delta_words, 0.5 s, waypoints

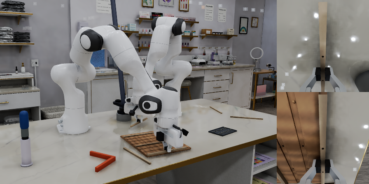R 140 482 1243, -1 100 0, 44 0 -90, 8. L 12 471 1679, 0 100 0, -88 0 47, 8. Camera 509, 0 17 98, 100 -1 0

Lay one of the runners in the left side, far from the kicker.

R up 3 open 14 L right 3 up 12 near 7 ccw 5 tipleft 1 close 8
